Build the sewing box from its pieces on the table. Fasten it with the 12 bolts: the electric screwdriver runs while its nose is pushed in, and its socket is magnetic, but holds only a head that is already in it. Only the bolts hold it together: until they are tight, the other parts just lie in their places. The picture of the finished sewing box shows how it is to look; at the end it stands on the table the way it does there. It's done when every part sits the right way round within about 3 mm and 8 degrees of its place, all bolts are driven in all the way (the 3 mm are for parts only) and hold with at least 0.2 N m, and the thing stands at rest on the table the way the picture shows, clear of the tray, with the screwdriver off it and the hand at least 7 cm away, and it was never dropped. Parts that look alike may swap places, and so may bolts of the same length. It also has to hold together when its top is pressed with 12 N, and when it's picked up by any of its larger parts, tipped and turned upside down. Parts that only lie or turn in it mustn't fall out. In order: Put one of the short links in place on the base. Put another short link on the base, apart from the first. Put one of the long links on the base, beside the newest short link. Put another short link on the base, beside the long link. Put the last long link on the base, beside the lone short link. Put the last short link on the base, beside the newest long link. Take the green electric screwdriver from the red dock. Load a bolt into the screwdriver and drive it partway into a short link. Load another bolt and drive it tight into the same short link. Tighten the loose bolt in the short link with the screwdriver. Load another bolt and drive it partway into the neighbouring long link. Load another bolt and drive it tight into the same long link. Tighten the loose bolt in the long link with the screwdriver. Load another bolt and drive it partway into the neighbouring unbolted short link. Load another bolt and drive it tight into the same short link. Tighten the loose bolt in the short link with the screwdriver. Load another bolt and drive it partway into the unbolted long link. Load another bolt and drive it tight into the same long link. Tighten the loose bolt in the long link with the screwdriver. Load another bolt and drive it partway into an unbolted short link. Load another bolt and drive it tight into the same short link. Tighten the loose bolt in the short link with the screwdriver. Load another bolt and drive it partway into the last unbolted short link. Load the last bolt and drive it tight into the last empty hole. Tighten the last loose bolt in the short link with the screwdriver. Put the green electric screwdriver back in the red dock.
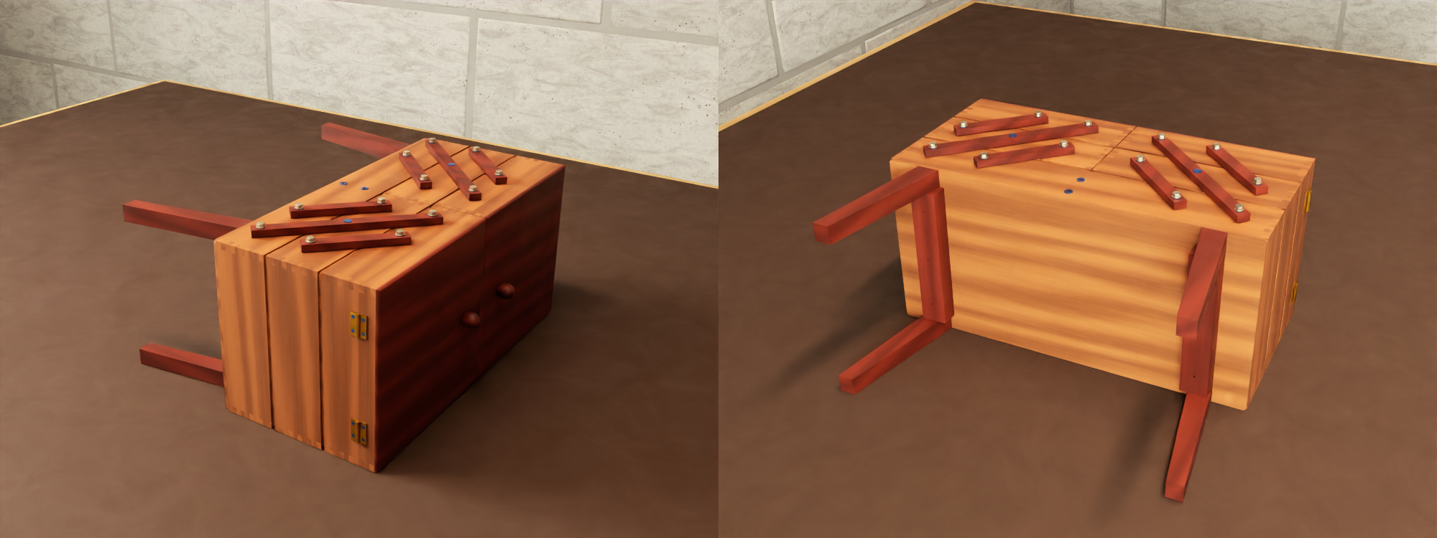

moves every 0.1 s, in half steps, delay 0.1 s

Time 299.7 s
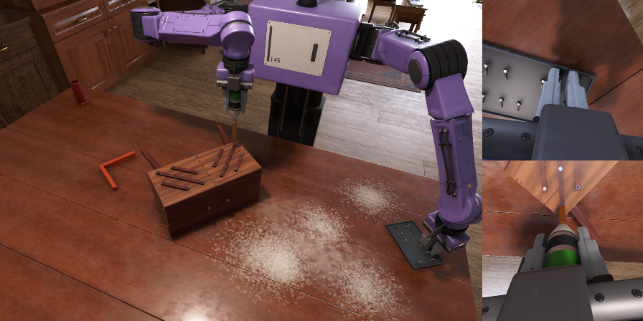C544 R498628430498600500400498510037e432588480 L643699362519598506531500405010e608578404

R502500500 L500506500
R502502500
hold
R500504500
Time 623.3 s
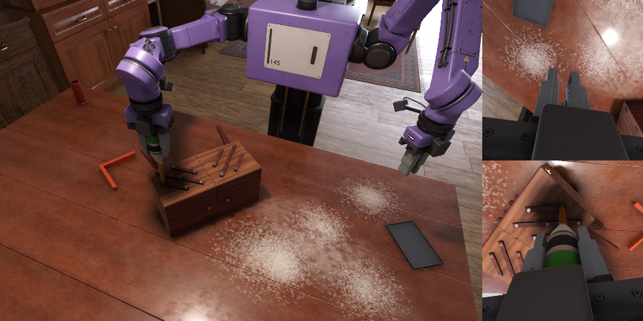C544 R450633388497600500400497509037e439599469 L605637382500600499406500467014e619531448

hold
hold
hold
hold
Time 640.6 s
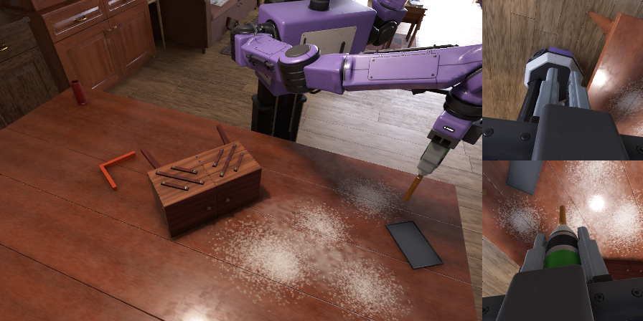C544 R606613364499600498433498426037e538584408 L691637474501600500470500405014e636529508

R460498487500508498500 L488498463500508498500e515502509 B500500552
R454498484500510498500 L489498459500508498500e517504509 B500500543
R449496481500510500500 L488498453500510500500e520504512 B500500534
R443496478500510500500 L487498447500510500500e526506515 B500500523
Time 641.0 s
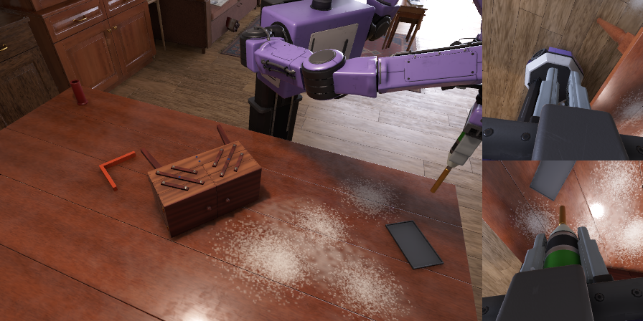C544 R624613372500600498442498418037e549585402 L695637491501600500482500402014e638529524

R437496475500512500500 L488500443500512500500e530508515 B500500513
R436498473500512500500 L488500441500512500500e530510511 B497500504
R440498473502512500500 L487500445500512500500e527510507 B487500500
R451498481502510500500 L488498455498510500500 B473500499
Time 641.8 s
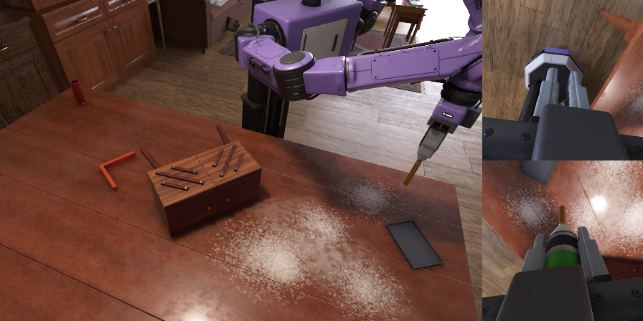C544 R606613379499600498437498422037e530586408 L684637494501600500476500403014e636531541

Le498500498 B435500499
B439500500
Le507502509 B446500500
B456500500
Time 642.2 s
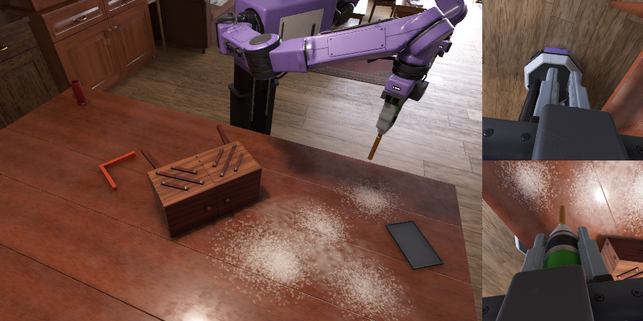C544 R588613403499600498437498422037e512586434 L667636517501600499475500403014e618531567

R504500499 B469500500
B484500500
R503504492 L504504490 B495500497
R494504489500502502500 L501504484502502500500 B501500489
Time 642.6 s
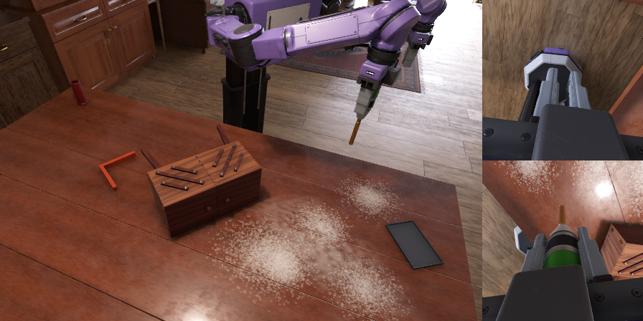C544 R581612413500600498437498422037e506586441 L660636527501600499475499403014e614531574

R478502486500506500500 L497502473502504500500 B501500478
R456496486500508500500e461506489 L488498463500508500500 B500500468
R440494485500510498500 L480496454500510500500 B500500458
R433496486500512500500 L474496449500512498500 B500500449
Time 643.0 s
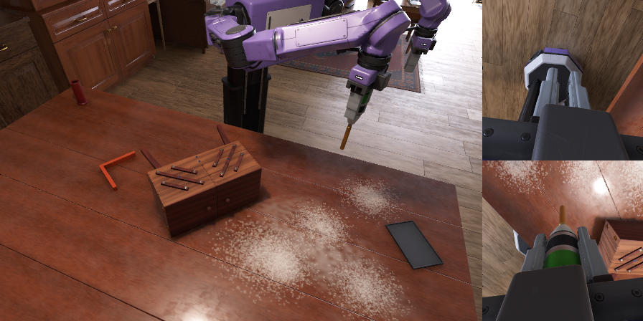C544 R569613407499600498430498429037e492587441 L658637514500600500467500406014e615532564

R436498485500512500500 L475500445500512500500 B500500440
R439500487502512500500 L475502447500512500500 B500500433
R442496494500510500500 L475500455498510500500 B500500427
R447496501500510500500 L474498463498510500500 B500500422
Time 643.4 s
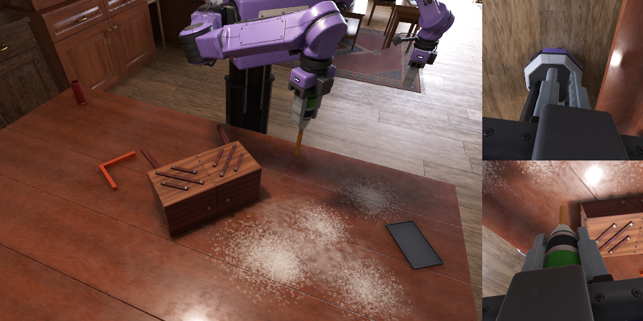C544 R531613401499600498415498448037e462586450 L643637483501600500445500416014e614533542

R452496506500508500500e462504508 L475496471498508500500 B500500418
R460496507500506500500 L478498476500508500500 B500500415
R471498505500506500500 L481500480 B500500413
R481496505 L488500488500504500500 B500500414
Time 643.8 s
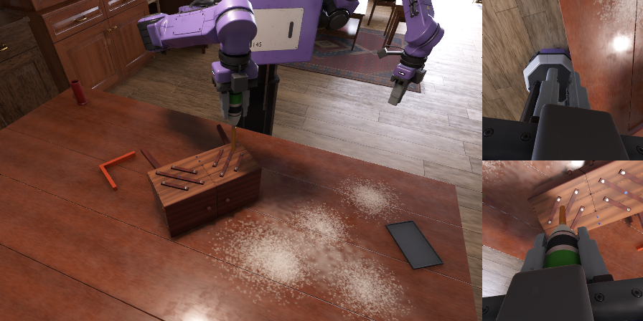C544 R493613404498600498405498470037e440587464 L621637457501600499426500432014e609533524

R491496505 B500500415
R501496504 L500498502 B500500419
R510496500500498500500 L507498507500498500500 B500500422
R517496495500496500500 L514500511500496500500 B500500428
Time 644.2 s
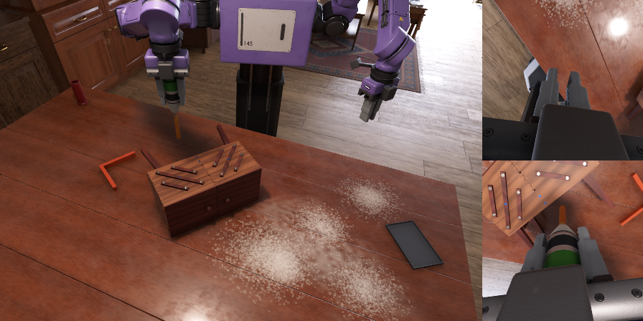C544 R451613419498600499400498498037e414587494 L589637433501600499410500456014e594534500

R524496488500494500500 L524500512500494500500 B500500435
R532498481500494502500 L532500514500494500500 B500500443
R539498476500492502500 L540500515500492502500 B500500451
R544498471500492502500 L546500516500492502500 B500500460
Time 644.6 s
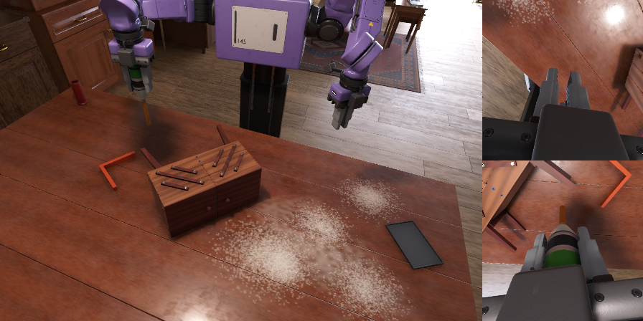C544 R430613432498600499401498513037e408586510 L569637425501600499405500470014e585533491

R548496468500490500500e537502464 L550500517500490500500 B500500470
R551496462500488500500 L556500518500490500500 B500500481
R556498459500488500500 L558500518500488500500 B500500491
R556498459500488500500 L560500519500488500500
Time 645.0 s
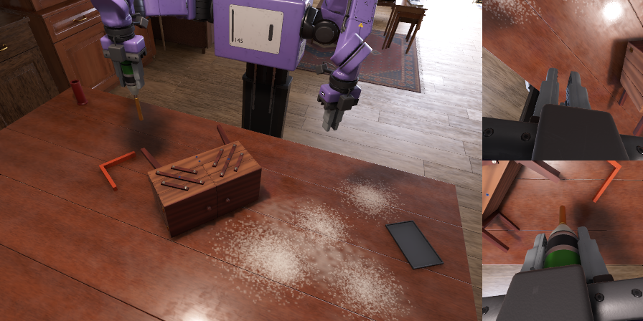C544 R428613434498600500401498515037e411586511 L566637424500600499404500472014e585533490

R551496464500488500500 L554500518500488500500
R539496474 L540500515
R523496486 L523498510500494500500
R509498495498498500500
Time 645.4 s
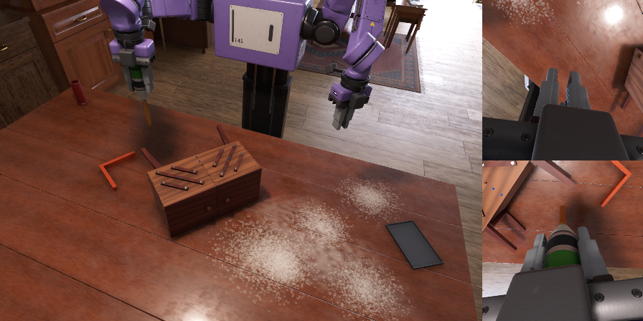C544 R436613428498600500400498509037e417585506 L574637427500600499406499467014e587532493

R502498498 L504498503
Re500508498
hold
hold
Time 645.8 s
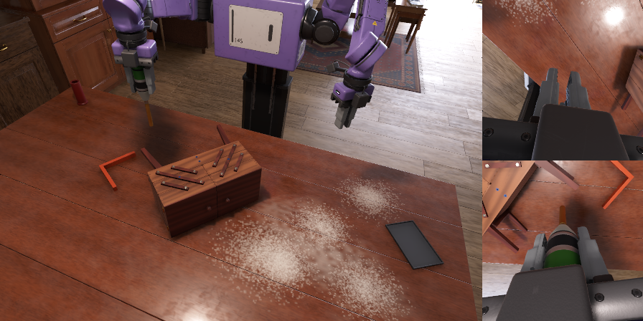C544 R436613428498600499400498509037e417586506 L575637427500600499406500466014e588532493

hold
R500498502
hold
hold
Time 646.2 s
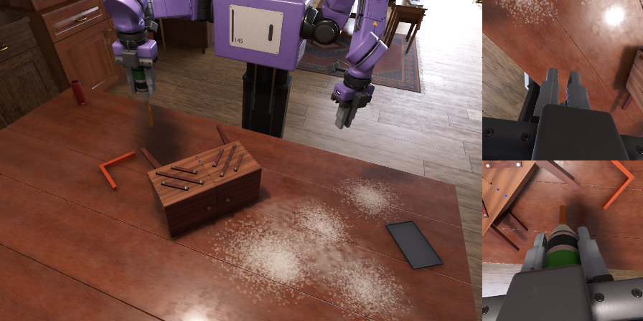C544 R436613428498600499400498509037e417587506 L575637427500600499406500466014e588532493

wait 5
R500496502
R490494512
R475492528
R455494549
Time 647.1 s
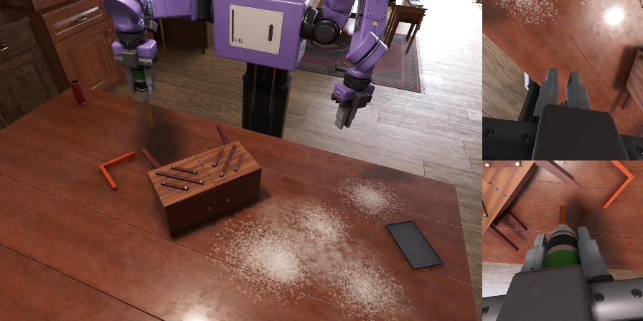C544 R436613429498600499400498509037e417586506 L575637427500600499406500466014e588532493

R438500566e435510560
R421506582
R411510592
R405512599e428520599
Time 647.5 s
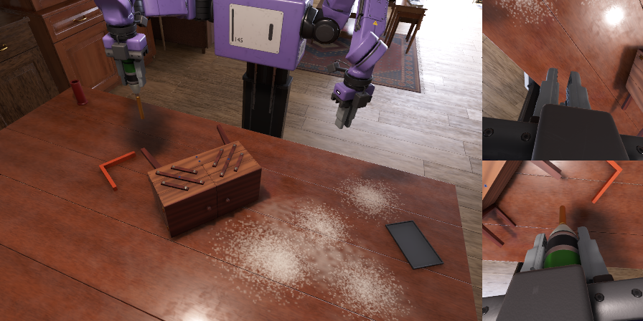C544 R424614440498600498400498509037e404588518 L575637427500600499406500466014e588531493

R403512603
R403512603
R401512602e451520603
R401514602
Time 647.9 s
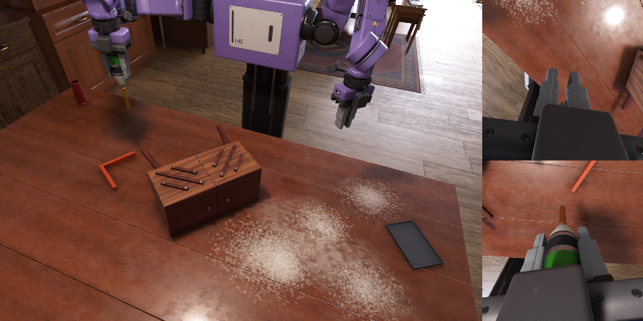C544 R408616456498600499400498509037e394591535 L575637427500600499406500466014e588532494

R401516602
R401518602
R403518603
R403518601
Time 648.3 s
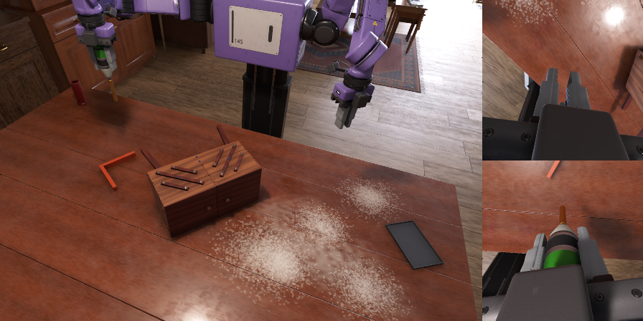C544 R392619472498600499400498509037e389594551 L575637427500600499406500466014e588532494

R403518601
R404518599
R405518601
R405518601
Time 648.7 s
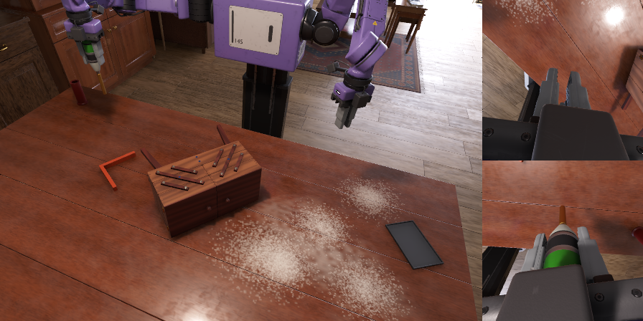C544 R377622487498600499400498509037e388596567 L575637427500600499406500466014e588532494

R405518601
R405520601
R403522601
R403524601e516496562
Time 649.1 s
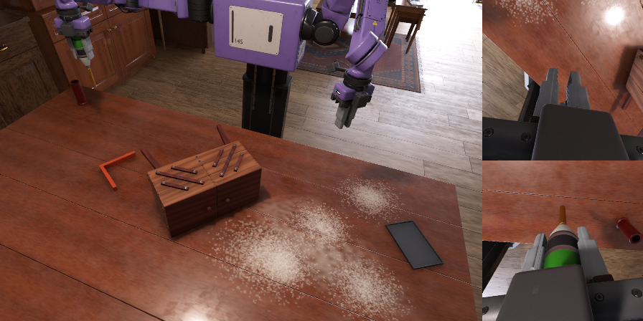C544 R363625501498600499400498509037e389597576 L575637427500600499406500466014e588532494

R401524600
R403522601
R405522601
R405522599
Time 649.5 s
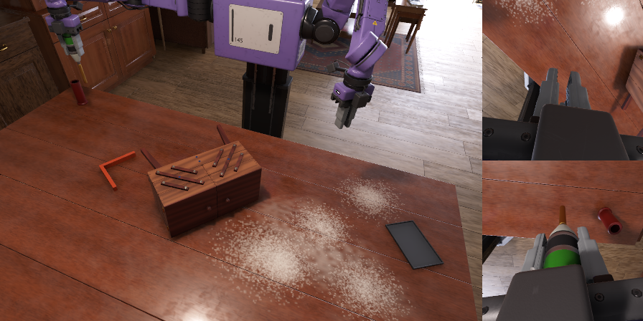C544 R345630518499600499400499509037e392596586 L575637427500600499406500466014e588531493

R405524599
R406524597
R410526594
R420524584
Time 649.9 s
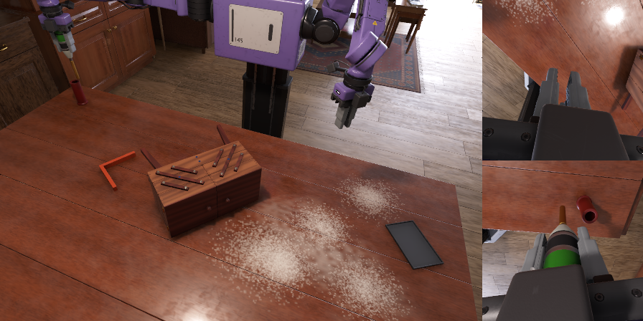C544 R330634534499600499400499509037e392597588 L575637427500600499406500466014e588531493

R435526570
R455526549
R475530528
R490532510
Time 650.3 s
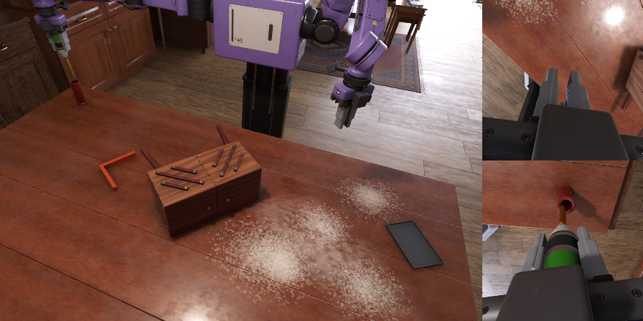C544 R321638543499600499400499509037e392597587 L575637427500600499406500466014e588531493

R498536502
R500542500
R502552500e503496507
R502564500 Le500502502
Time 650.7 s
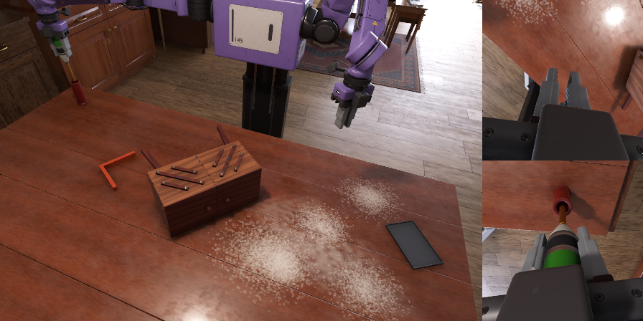C544 R320646543498600500400498509037e392597588 L575637427500600499406500466014e588531493

R502574498e501498504
R502578500 Le501506504
R502576500e498500498
R502570500 Le502504502
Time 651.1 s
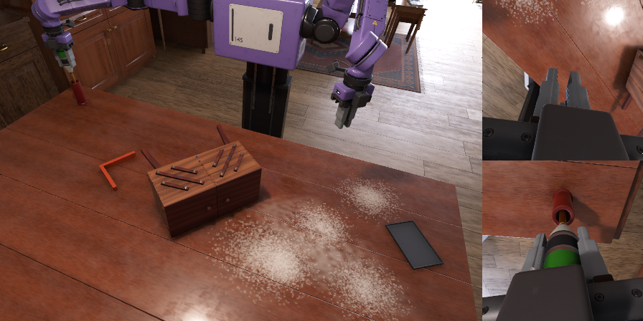C544 R320659543498600500400499509037e392598588 L575637427500600499406500466014e588531493

R502558500
R502546500
R500532500
R500522500
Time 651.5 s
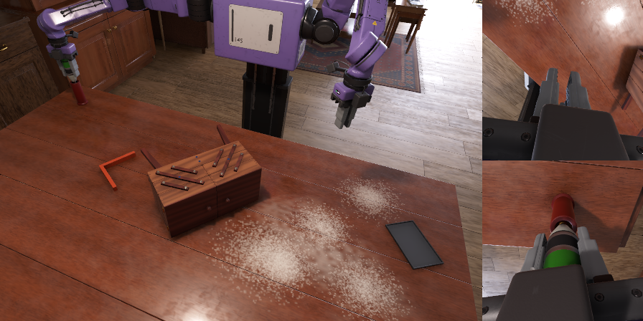C544 R320667543499600500400499509037e392599587 L575637427500600499406500466014e588531493

R500516500
R502510500
R502508500
hold
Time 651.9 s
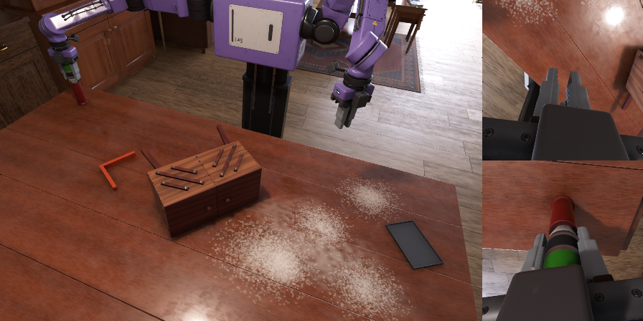C544 R320670544498600500400498509037e392599586 L575637427500600499406500466014e588531493

hold
hold
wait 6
R502504498500500500523
hold
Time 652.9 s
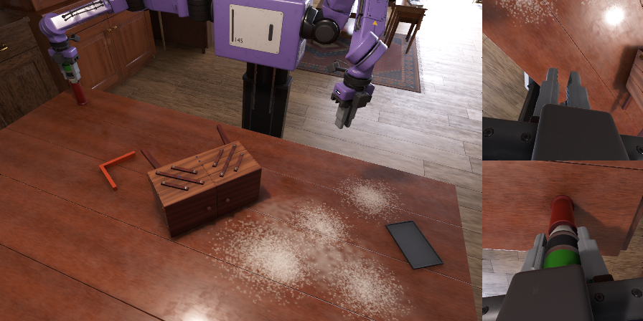C544 R320670544498600499400498509037e392599587 L575637427500600499406500466014e588531493

hold
hold
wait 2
R500492500
R500476500
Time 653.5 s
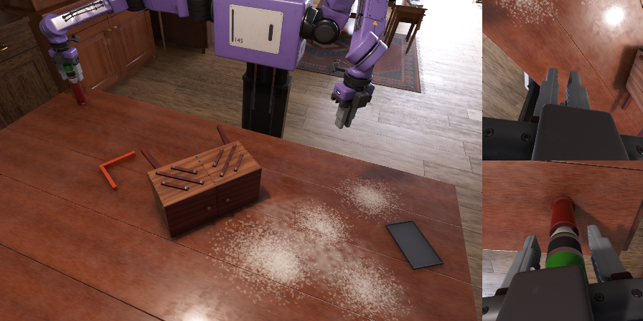C544 R320671543498600499400498509060e392599587 L575637427500600499406500466014e588531493

R500452500
R502428502
R502412500
R500404500
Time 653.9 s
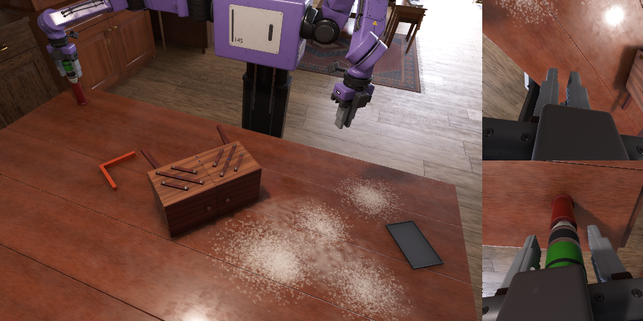C544 R320663543498600499400498509060e392599588 L575637427500600499406500466014e588531493

R500408498
R498418500
R500432500
R500450500
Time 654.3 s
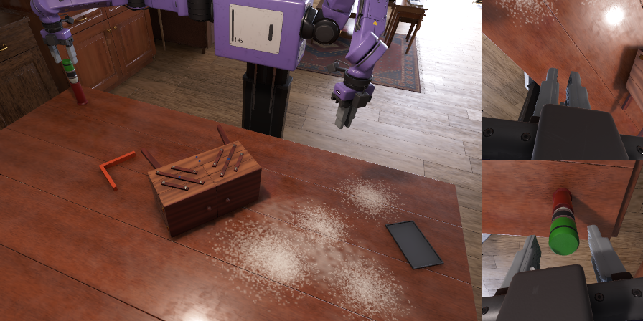C544 R320649543498600499400498509060e392598589 L575637427500600499406500466014e588531493

R500466500
hold
hold
hold
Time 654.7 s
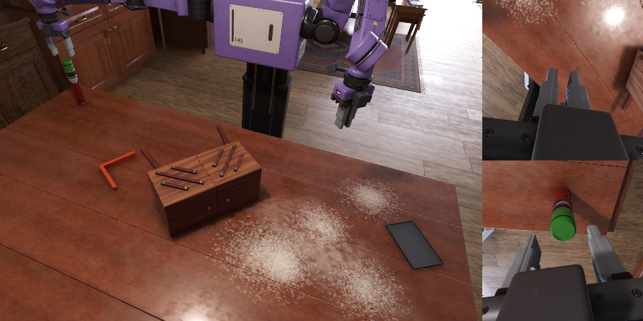C544 R320643543498600499400498509060e392597588 L575637427500600499406500466014e588531493

hold
hold
hold
hold
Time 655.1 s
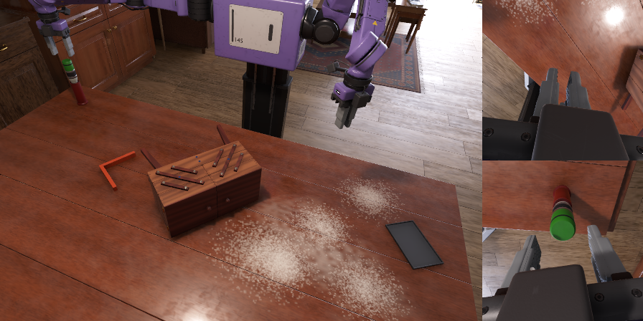C544 R320643543498600499400498509060e392597588 L575637427500600499406500466014e588531493

hold
hold
hold
hold
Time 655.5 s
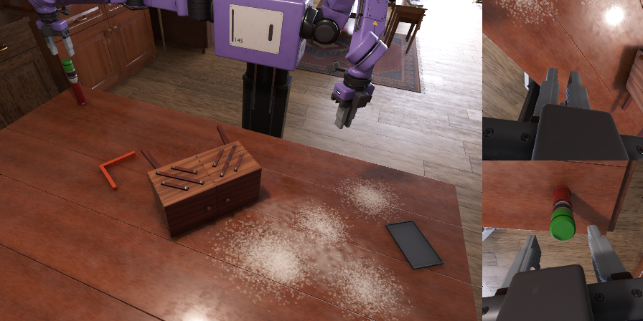C544 R320643543498600499400498509060e392597588 L575637427500600499406500466014e588531493

done
